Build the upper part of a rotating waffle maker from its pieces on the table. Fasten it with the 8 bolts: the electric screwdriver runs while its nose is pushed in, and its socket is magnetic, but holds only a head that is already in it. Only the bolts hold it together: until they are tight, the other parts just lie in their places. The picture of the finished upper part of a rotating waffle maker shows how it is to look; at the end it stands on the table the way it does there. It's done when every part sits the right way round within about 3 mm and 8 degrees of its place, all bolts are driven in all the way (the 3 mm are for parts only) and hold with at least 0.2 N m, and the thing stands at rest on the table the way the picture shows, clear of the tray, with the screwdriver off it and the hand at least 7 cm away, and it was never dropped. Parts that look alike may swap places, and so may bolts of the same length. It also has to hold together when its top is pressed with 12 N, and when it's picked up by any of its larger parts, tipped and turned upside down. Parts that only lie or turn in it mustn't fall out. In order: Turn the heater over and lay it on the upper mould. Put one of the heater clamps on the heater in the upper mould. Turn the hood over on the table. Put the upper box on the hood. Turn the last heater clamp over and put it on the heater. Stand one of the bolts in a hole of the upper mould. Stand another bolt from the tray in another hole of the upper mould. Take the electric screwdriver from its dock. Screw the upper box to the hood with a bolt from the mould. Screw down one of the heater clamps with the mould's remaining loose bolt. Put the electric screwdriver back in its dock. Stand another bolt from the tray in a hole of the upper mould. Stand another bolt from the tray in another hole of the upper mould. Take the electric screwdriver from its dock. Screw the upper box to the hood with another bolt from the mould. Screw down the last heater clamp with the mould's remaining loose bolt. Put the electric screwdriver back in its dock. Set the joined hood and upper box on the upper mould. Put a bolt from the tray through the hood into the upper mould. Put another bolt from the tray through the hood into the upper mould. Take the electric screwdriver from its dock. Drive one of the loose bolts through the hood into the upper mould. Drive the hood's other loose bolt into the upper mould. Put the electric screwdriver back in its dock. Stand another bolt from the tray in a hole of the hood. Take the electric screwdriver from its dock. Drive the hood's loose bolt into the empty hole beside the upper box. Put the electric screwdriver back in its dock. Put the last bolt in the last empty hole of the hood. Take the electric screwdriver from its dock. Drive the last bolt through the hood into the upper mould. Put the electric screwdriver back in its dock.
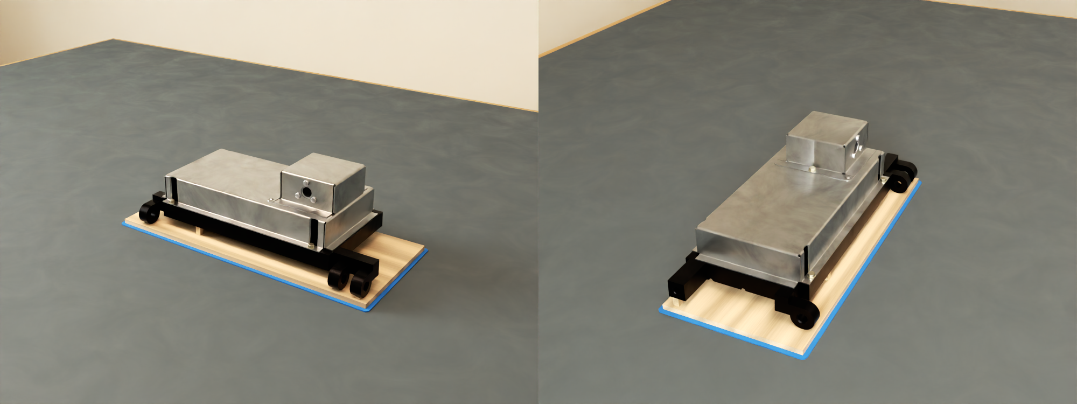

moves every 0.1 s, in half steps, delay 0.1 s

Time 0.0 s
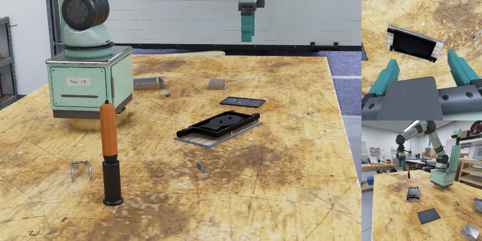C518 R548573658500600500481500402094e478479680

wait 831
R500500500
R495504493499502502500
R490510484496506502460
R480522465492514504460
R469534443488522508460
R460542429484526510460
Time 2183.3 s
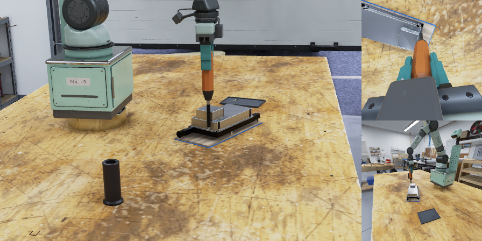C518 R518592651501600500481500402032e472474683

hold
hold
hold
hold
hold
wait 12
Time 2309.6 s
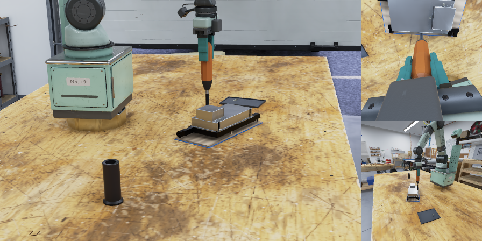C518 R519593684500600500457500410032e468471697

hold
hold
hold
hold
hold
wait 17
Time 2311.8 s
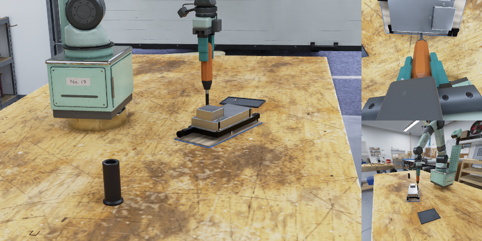C518 R519593684500600500457500410032e468471697

hold
hold
hold
hold
hold
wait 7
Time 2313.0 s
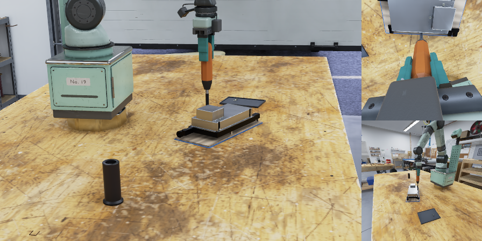C518 R519593684500600500457500410032e468471697

hold
hold
hold
hold
hold
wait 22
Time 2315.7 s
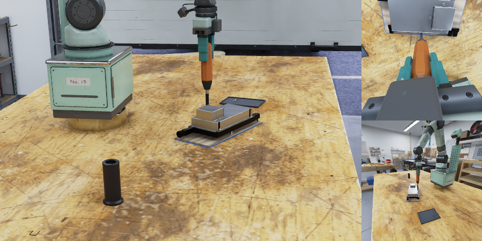C518 R519593684500600500457500410032e468471697

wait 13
R501498498
hold
hold
hold
R500498500
hold
hold
hold
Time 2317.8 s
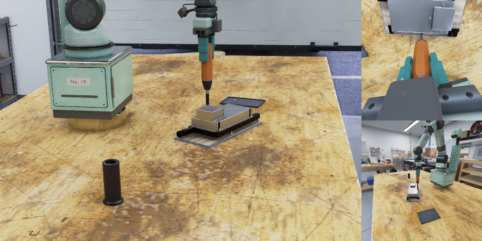C518 R519593684500600500457500410032e468472697

hold
hold
hold
hold
hold
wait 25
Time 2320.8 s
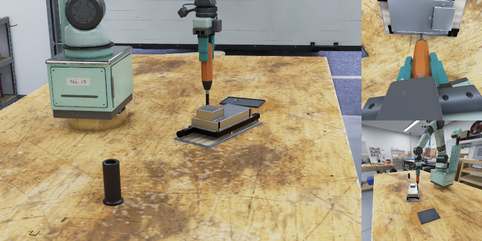C518 R519593684500600500457500410032e468472697

hold
hold
hold
hold
hold
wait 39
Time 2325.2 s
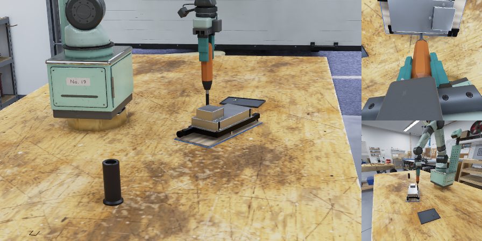C518 R519593684500600500457500410032e468472697

hold
hold
hold
hold
hold
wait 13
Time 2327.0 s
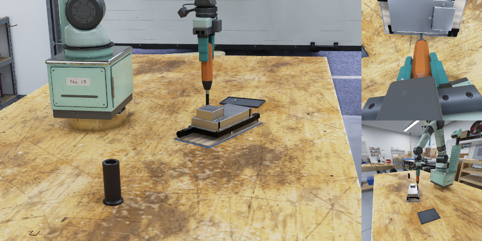C518 R519593684500600500457500410032e468472697

hold
hold
hold
hold
hold
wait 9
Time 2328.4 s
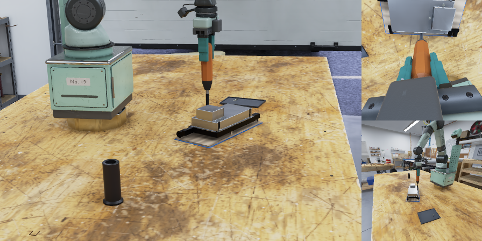C518 R519593684500600500457500410032e468472697

hold
hold
hold
hold
hold
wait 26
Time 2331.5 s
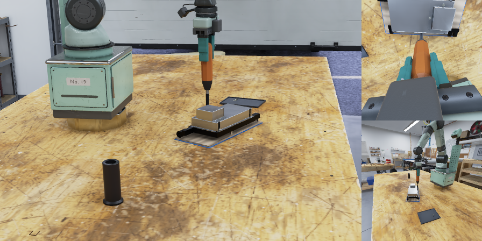C518 R519593684500600500457500410032e468472697

hold
R501498498
hold
hold
hold
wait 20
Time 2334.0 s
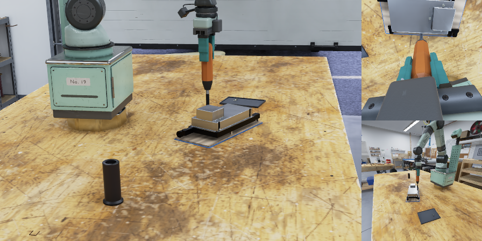C518 R519593684500600500457500410032e468472696

hold
hold
hold
hold
hold
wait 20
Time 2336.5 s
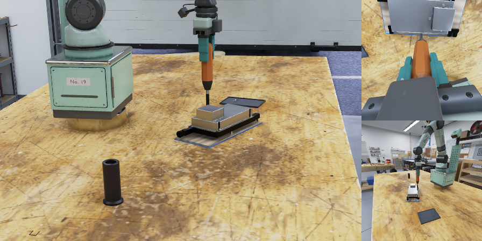C518 R519593684500600500457500410032e468472696

hold
hold
hold
hold
hold
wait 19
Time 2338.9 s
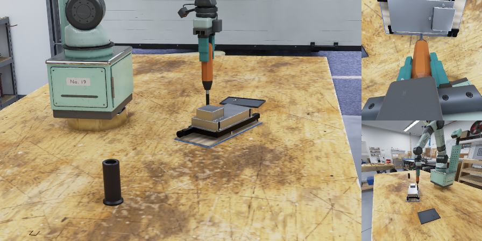C518 R519593684500600500457500410032e468472696

hold
hold
hold
hold
hold
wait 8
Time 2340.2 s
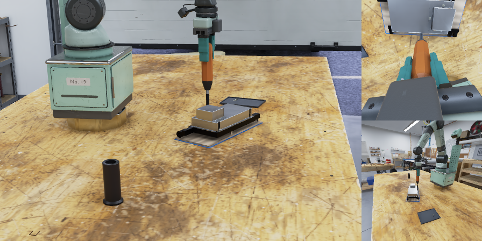C518 R519593684500600500457500410032e468472696

hold
hold
hold
hold
hold
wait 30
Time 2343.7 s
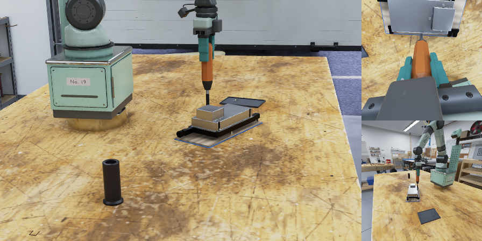C518 R519593684500600500457500410032e468472696

hold
hold
hold
hold
hold
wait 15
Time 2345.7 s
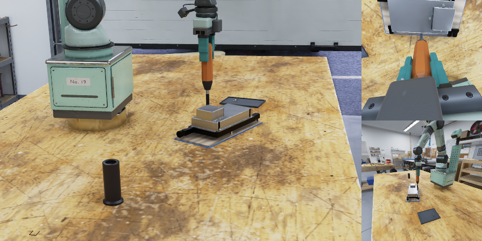C518 R519593684500600500457500410032e468472696

hold
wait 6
R501498498
hold
hold
hold
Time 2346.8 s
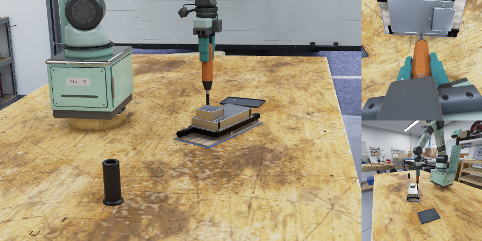C518 R520593683500600500457500410032e469472696

hold
hold
hold
hold
hold
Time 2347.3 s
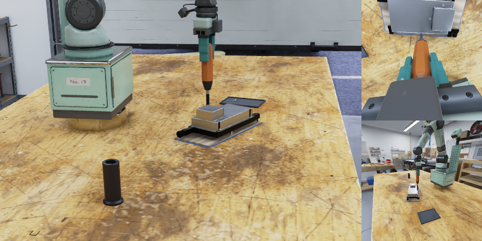C518 R520593683500600500457500410032e469472696

hold
hold
hold
hold
hold
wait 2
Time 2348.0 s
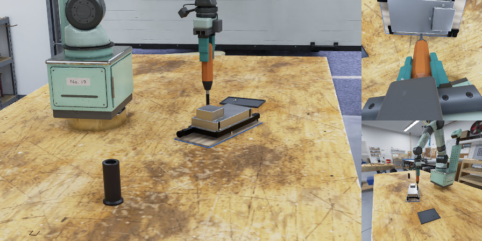C518 R520593683500600500457500410032e469472696

hold
hold
hold
hold
hold
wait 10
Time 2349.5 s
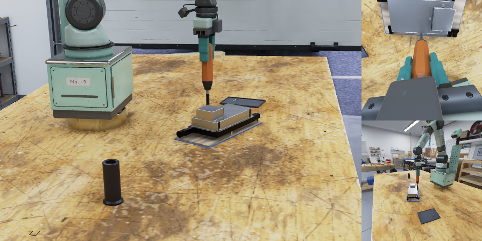C518 R520593683500600500457500410032e469472696

hold
hold
hold
hold
hold
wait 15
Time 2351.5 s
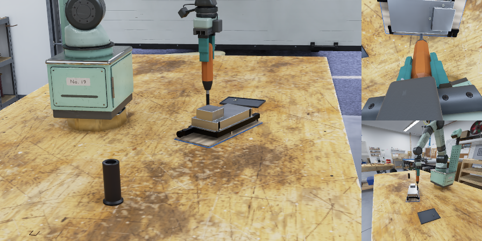C518 R520593683500600500457500410032e469472696

hold
hold
hold
hold
hold
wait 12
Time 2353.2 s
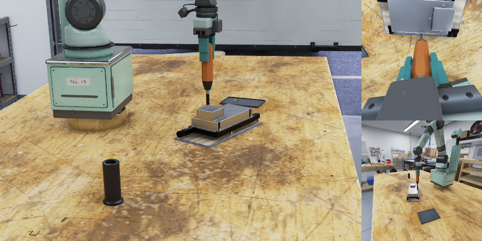C518 R520593683500600500457500410032e469472696

hold
hold
hold
hold
hold
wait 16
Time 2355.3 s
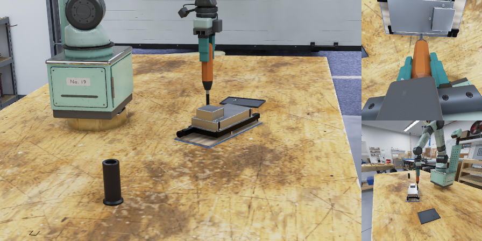C518 R520593683500600500457500410032e469472696

hold
hold
hold
hold
hold
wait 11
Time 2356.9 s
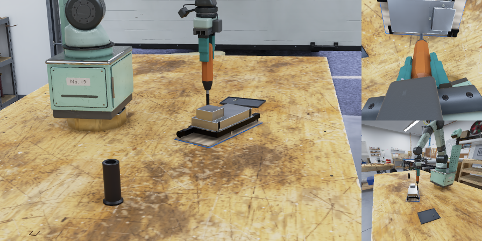C518 R520593683500600500457500410032e469472696

hold
hold
hold
hold
hold
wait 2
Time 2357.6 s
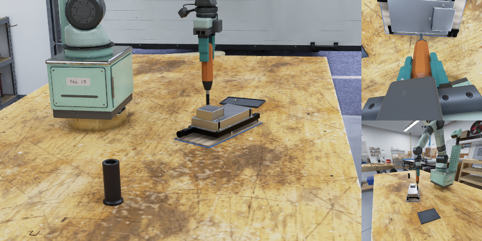C518 R520593683500600500457500410032e469472696

hold
hold
hold
hold
hold
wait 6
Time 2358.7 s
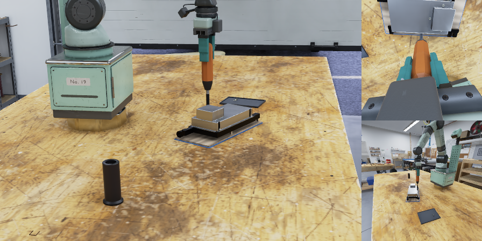C518 R520593683500600500457500410032e469472696

hold
hold
hold
hold
hold
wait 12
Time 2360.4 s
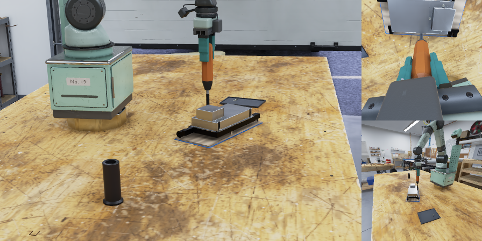C518 R520593683500600500457500410032e469472696

hold
hold
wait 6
R499498502498500499500
hold
hold
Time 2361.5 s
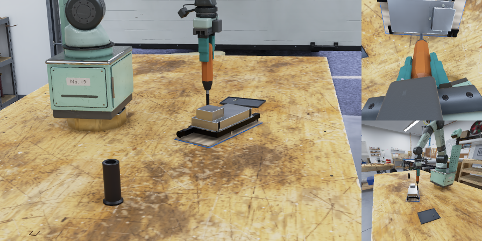C518 R519593684500600499457500410032e468472697

hold
hold
hold
hold
hold
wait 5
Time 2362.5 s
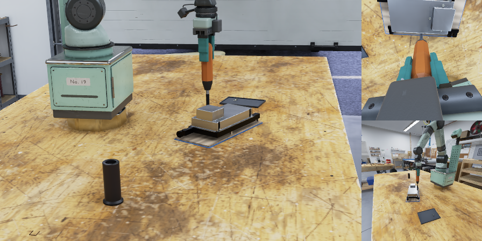C518 R519593684500600499457500410032e468472697

hold
hold
hold
hold
hold
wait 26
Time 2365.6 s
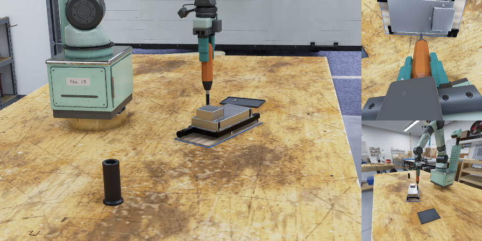C518 R519593684500600499457500410032e468472697

hold
hold
hold
hold
hold
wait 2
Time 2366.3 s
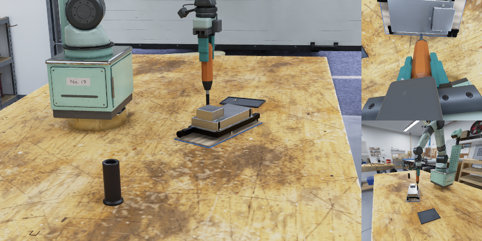C518 R519593684500600499457500410032e468472697

hold
hold
hold
hold
hold
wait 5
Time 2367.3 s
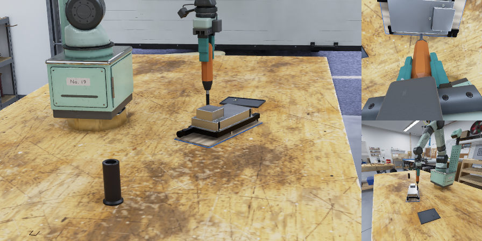C518 R519593684500600499457500410032e468472697

hold
hold
hold
hold
hold
hold
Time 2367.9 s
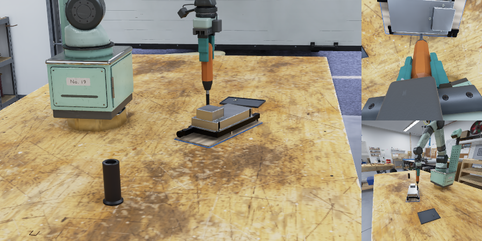C518 R519593684500600499457500410032e468472697

hold
hold
hold
hold
hold
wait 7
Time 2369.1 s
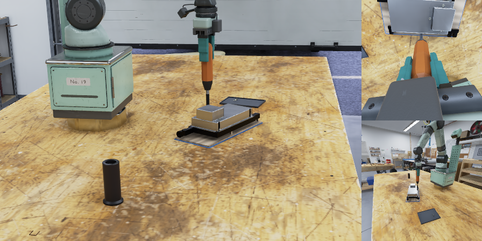C518 R519593684500600499457500410032e468472697

hold
hold
hold
hold
hold
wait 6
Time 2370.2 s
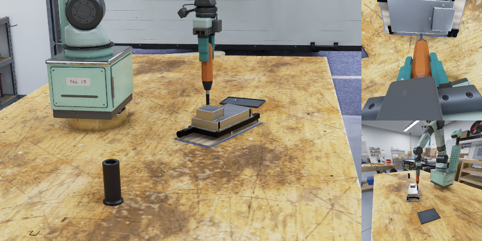C518 R519593684500600499457500410032e468472697

hold
hold
hold
hold
hold
